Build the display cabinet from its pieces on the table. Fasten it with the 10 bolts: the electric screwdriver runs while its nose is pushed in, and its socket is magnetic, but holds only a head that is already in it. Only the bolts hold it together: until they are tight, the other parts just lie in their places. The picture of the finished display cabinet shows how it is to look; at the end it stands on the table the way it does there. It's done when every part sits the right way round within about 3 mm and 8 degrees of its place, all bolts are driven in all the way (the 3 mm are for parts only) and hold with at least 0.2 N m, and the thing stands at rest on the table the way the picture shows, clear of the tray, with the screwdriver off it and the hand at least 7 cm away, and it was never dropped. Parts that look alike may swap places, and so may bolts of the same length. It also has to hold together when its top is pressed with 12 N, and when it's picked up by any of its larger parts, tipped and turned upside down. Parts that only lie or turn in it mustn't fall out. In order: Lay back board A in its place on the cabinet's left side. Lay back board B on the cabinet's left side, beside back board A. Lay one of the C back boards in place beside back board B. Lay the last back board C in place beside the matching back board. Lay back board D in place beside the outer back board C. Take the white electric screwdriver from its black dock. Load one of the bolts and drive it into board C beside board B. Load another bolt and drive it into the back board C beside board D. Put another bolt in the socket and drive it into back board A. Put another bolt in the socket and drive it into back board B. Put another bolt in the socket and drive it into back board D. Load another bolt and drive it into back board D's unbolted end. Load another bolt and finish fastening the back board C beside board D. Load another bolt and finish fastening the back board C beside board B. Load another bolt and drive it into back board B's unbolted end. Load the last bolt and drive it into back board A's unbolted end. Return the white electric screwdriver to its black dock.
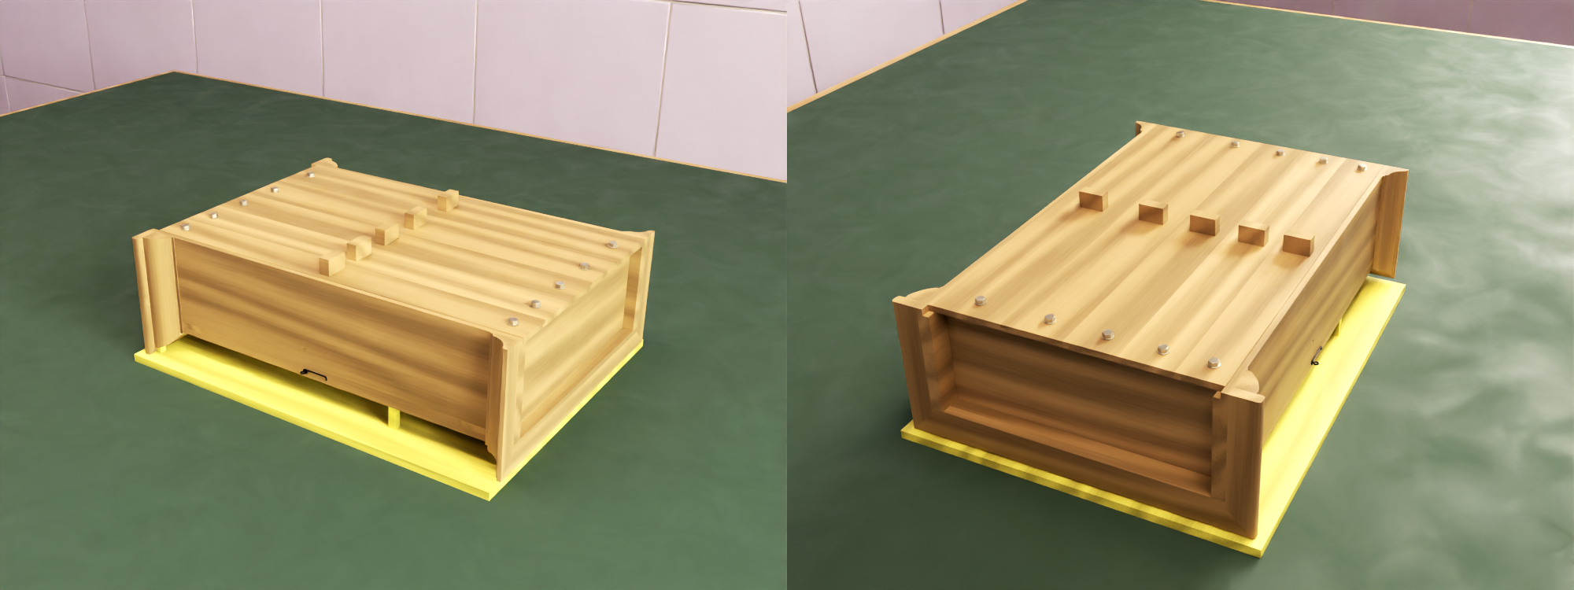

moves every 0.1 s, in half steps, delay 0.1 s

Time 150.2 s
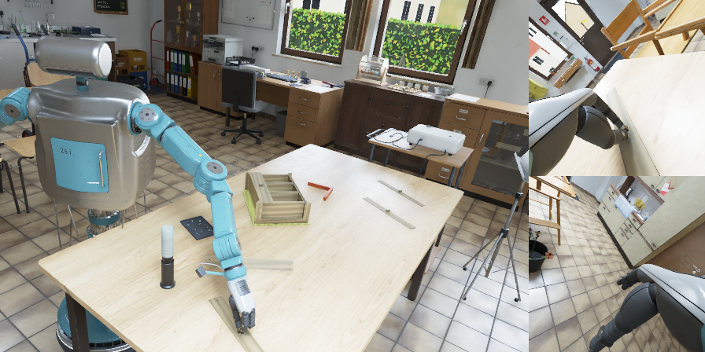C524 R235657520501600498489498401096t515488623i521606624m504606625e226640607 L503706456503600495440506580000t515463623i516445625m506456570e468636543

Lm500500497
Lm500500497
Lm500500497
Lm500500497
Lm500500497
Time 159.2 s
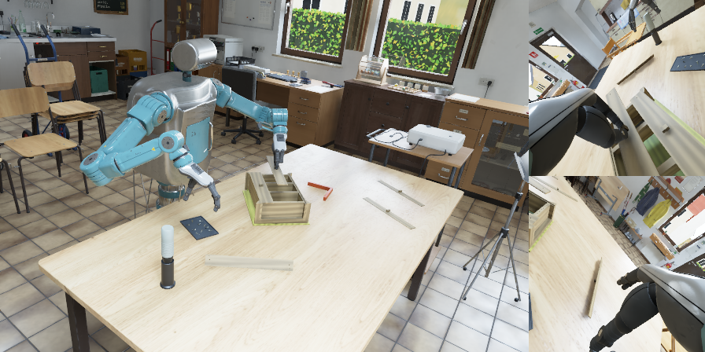C524 R461657540502600501593498464096t515488623i521606624m504606625e375640553 L527661643500600494481506598000t515463624i516445625m506455563e514634738

hold
hold
hold
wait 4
L500504500
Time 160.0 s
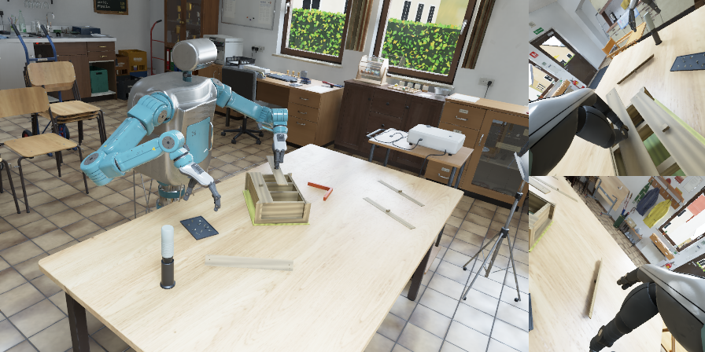C524 R462657540502600501593498464096t515488623i521606624m504606625e375640553 L528661643500600494481506598000t515463624i516445625m506455563e514634738

L498520499
L494538500
L491556503
L488564504
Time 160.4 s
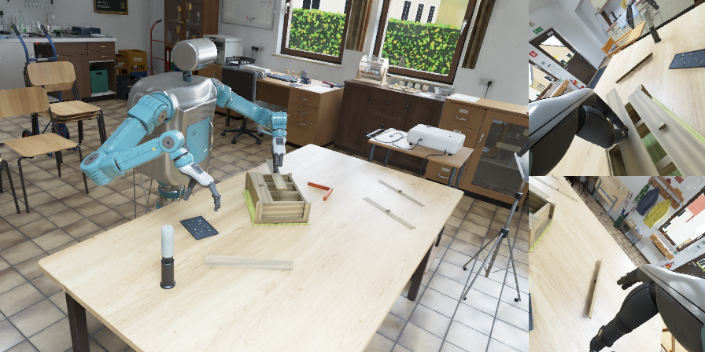C524 R462657540502600501593498464096t515488623i521606624m504606625e375640553 L526668643499600494481506598000t515463624i516445625m506455563e512638739

L491554501
L496536501
L497518501
hold
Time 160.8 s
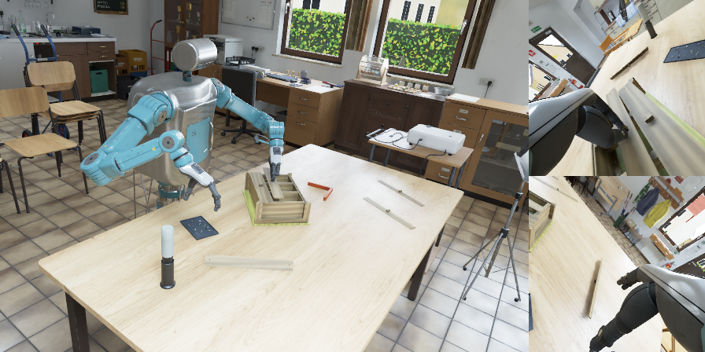C524 R462657540502600501593498464096t515488623i521606624m504606625e375640553 L525677644499600494481506598000t515463624i516445625m506455563e510642740

hold
hold
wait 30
L500502500501498498500
L501504498499494497500
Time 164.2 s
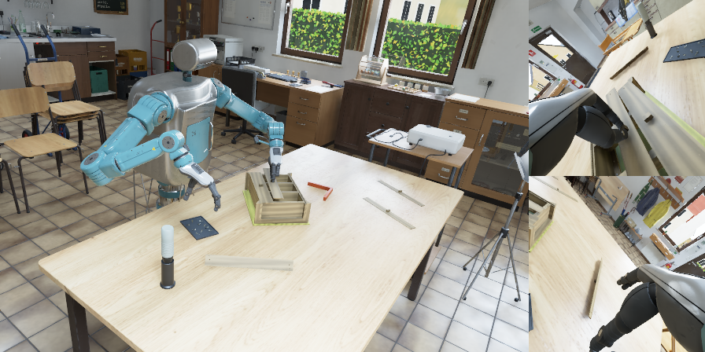C524 R462657540502600501593498464096t515488623i521606624m504606625e375640553 L525677644500600494480506598000t515463624i516445625m506455563e510642740

L499508497498494499500
L501510498500496500500
L500512500
L501510498
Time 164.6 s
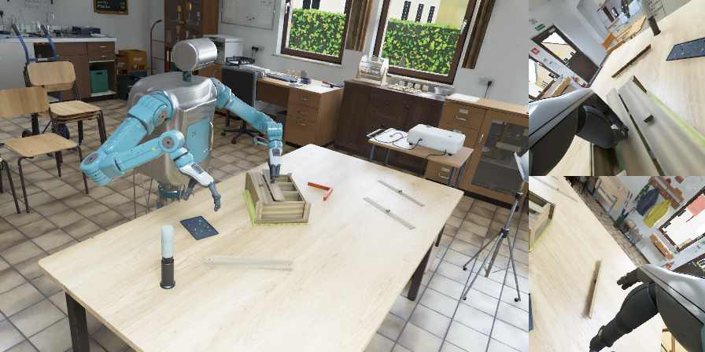C524 R462657540502600501593498464096t515488623i521606624m504606625e375640553 L525679643501600494477506597000t515463624i516445625m506455563e509643740

L501508498
L500508500
L500508500
L500508500
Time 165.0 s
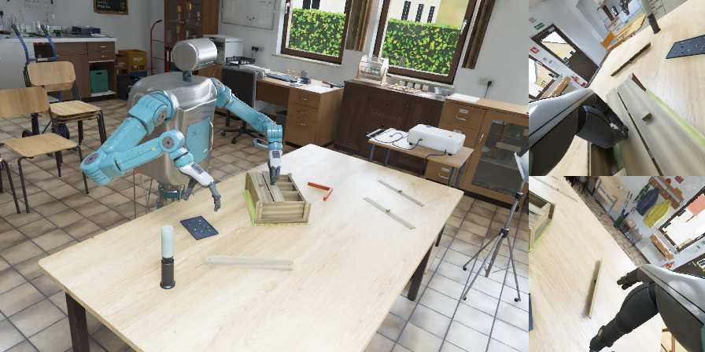C524 R462657540502600501593498464096t515488623i521606624m504606625e375640553 L525681643501600494477506597000t515463624i516445625m506455563e508644740

L500508500
L500510500
L498510499
L500500500
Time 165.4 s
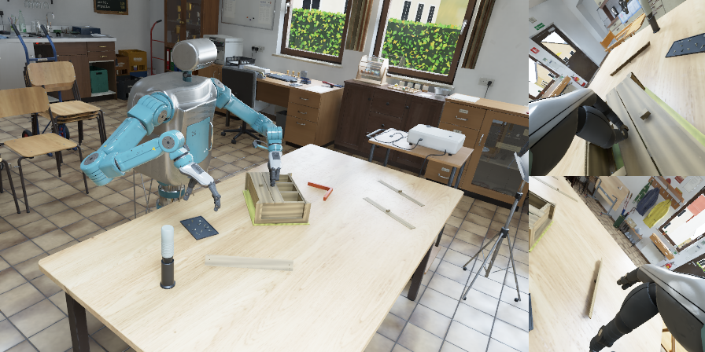C524 R461657540502600501593498464096t515488623i521606624m504606625e375640553 L525682643501600494477507597000t515463624i516445625m506455563e508645740

hold
hold
hold
hold
L500500500
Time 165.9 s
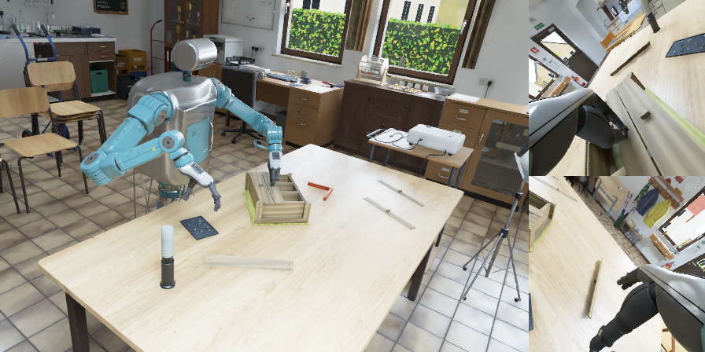C524 R462657540502600501593498464096t515488623i521606624m504606625e375640553 L525682643501600494477506597000t515463624i516445625m506455563e508645740

hold
L498500499
hold
L496502499
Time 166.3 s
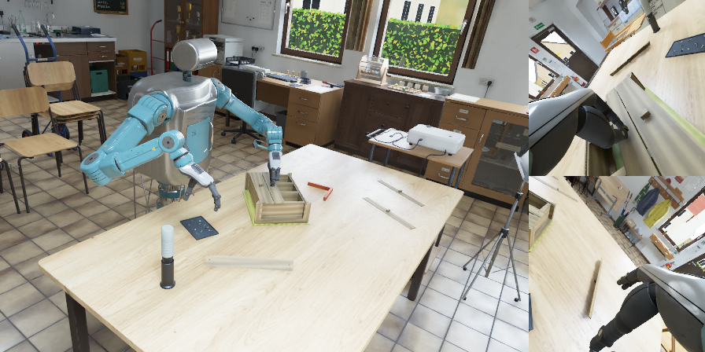C524 R462657540502600501593498464096t515488623i521606624m504606625e375640553 L525682643501600494477506597000t515463624i516445625m506455563e508645740

L496502499
L496502499
L496504501
L497508501i501508497
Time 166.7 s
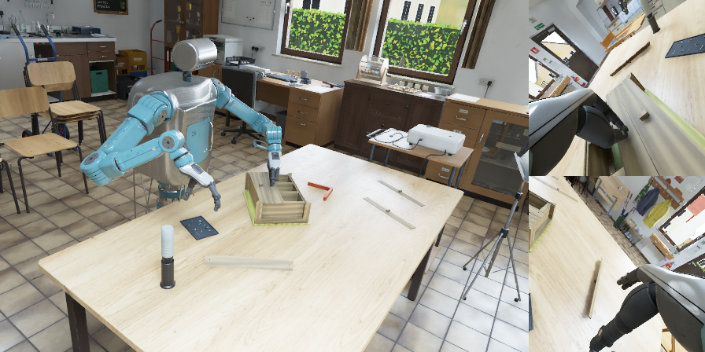C524 R461657540502600500593498464096t515488623i521606624m504606625e375640553 L525681643501600493477507597000t516459623i517449624m507455563e508644740

L501518503t500496499i500503499
L506518502t500495499i500505498
Li501505498
hold
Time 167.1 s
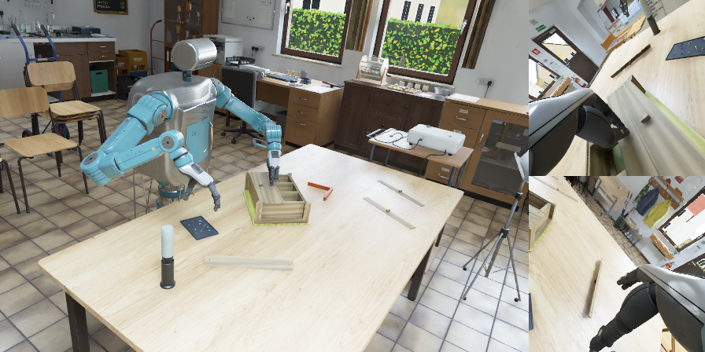C524 R461657540502600501593498464096t515488623i521606624m504606625e375640553 L524680642501600493477507597000t515459623i517449624m507455563e508644740

hold
Lt502494498m500500499
hold
Li501505498
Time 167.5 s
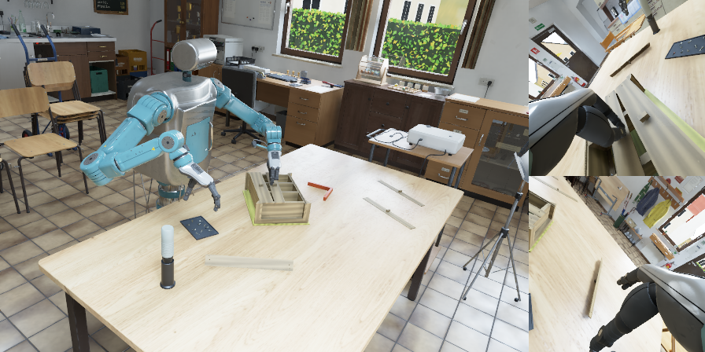C524 R462657540502600501593498464096t515488623i521606624m504606625e375640553 L525682643501600494477506597000t514458623i517450623m506455563e508645740

hold
hold
hold
hold
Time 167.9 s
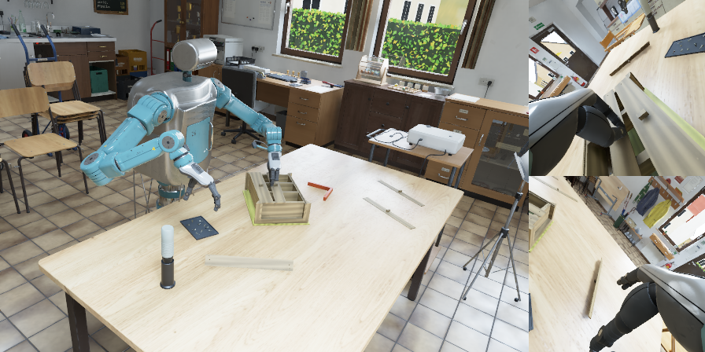C524 R462657540502600501593498464096t515488623i521606624m504606625e375640553 L525682643501600494477506597000t515458623i518451623m507455563e508645740

hold
hold
hold
hold
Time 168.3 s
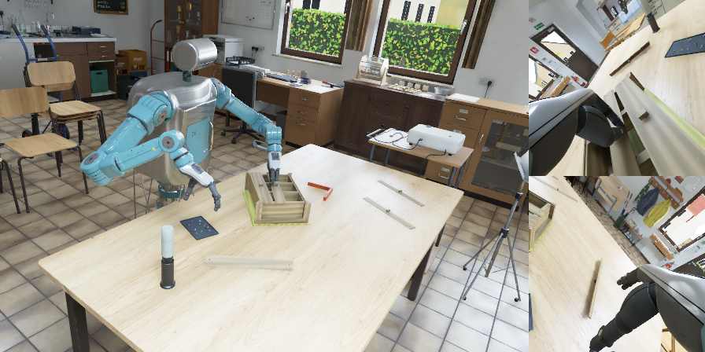C524 R462657540502600501593498464096t515488623i521606624m504606625e375640553 L525682643501600494477506597000t515458623i518451623m507455563e508645740

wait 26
Lt501497499i500503499m500500501
Lt501503500i499496500m500501505
Lt501510502i498488502m500499507
Lt501512502i498486502m500501509
Lm500501507
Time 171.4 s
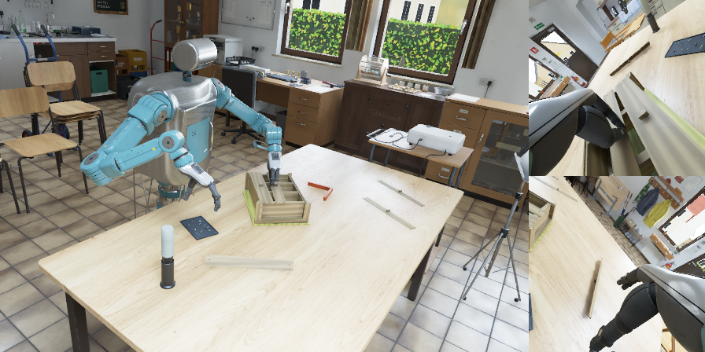C524 R462657540502600501593498464096t515488623i521606624m504606625e375640553 L525682643501600494477506597000t515464624i516443625m507455568e508645740

hold
Lt500503500
Lt500503500
hold
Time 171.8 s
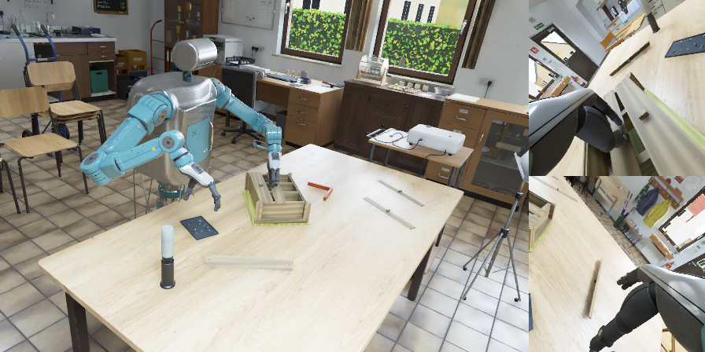C524 R462657540502600501593498464096t515488623i521606624m504606625e375640553 L525682643501600494477506597009t515470624i515436626m507456574e508645740

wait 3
Lt499502500
hold
Lt499501500
hold
hold
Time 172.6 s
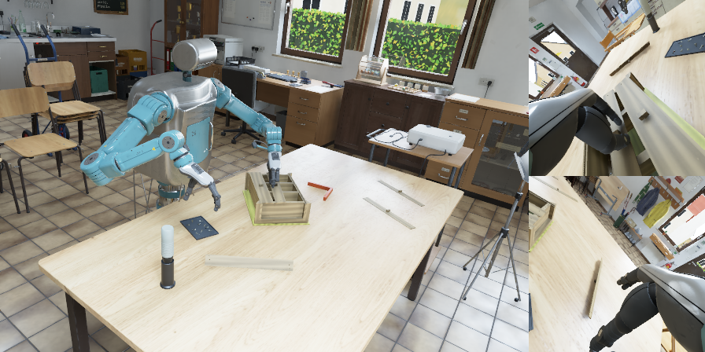C524 R462657540502600501593498464096t515488623i521606624m504606625e375640553 L525682643501600494477506597011t515472624i515436626m507456574e508645740

hold
Lt500500501
hold
Lt500499501
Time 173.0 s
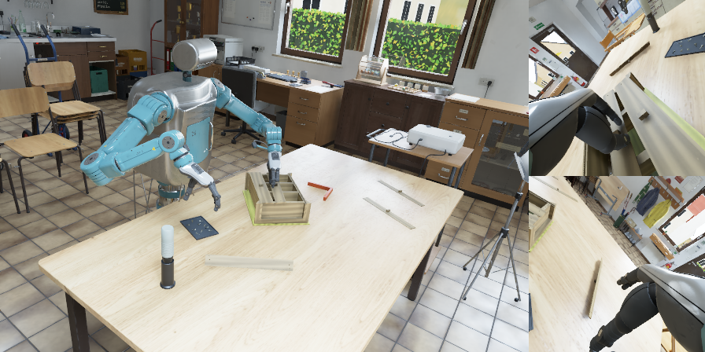C524 R462657540502600501593498464096t515488623i521606624m504606625e375640553 L525682643501600494477506597010t515471625i515436626m507456574e508645740

Lt500499500
hold
hold
hold
hold
Lt500499499
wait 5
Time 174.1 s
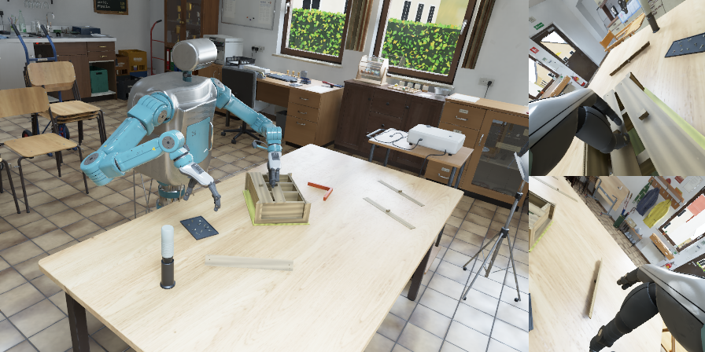C524 R462657540502600501593498464096t515488623i521606624m504606625e375640553 L525682643501600494477506597009t515470624i515436626m507456574e508645740

hold
hold
Lt500501501
hold
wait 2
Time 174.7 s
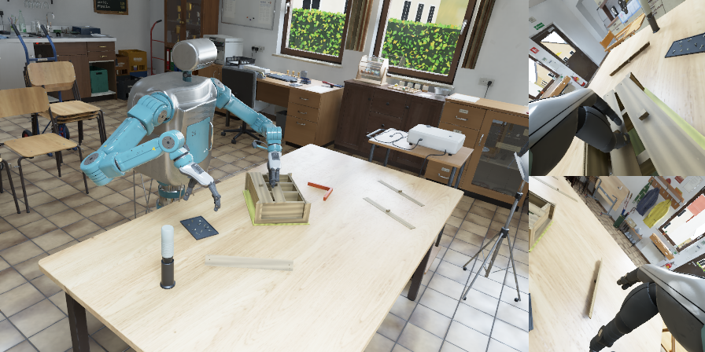C524 R462657540502600501593498464096t515488623i521606624m504606625e375640553 L525682643501600494477506597010t516471624i515436626m507456574e508645740

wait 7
Lt501502500
hold
hold
Lt500502500
L502498501
L501492503
L498482506
L492474512t500499500
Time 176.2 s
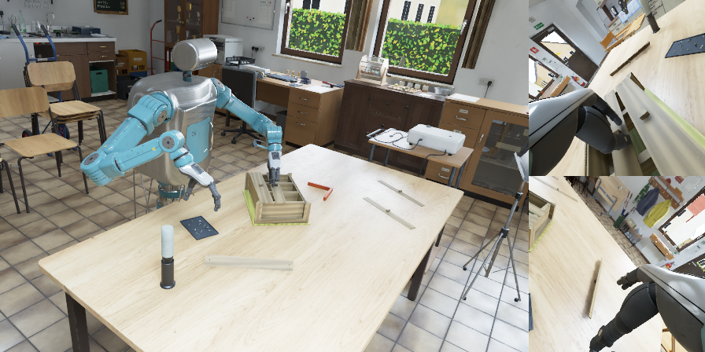C524 R462657540502600501593498464096t515488623i521606624m504606625e375640553 L525680644501600494477506597011t515472624i515436626m507456574e508644740

L486470517t500504500i500495500
L483468520t500509500i500489500
L482472517t500510500i500489500
L487482515
